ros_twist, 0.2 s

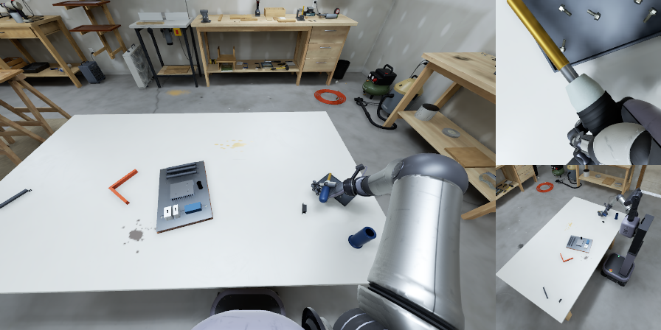R 532 -281 833, 57 82 -8, -19 4 -98, 0, tips 14 55 99, 17 60 104, 4 32 102, -10 45 101. Base. Head 0 50. Camera 129 -3 1419, 65 0 -76, 0 -100 0

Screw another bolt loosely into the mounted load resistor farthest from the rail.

twist: {linear: {x: -0.005, y: 0.002, z: 0.024}, angular: {x: -0.01, y: 0.02, z: -0.01}}
gripper: {position: 0.000}
thumb: {thumb_x: 0.000, thumb_y: 0.000, thumb_z: 0.000}
index: {index_x: 0.000, index_y: 0.000, index_z: 0.000}
middle: {middle_x: 0.000, middle_y: 0.000, middle_z: 0.000}
ring: {ring_x: 0.000, ring_y: 0.000, ring_z: 0.000}
cmd_vel: {linear: {x: 0.000, y: 0.000}, angular: {z: 0.00}}
head: {pan: 0.00, tilt: 0.00}
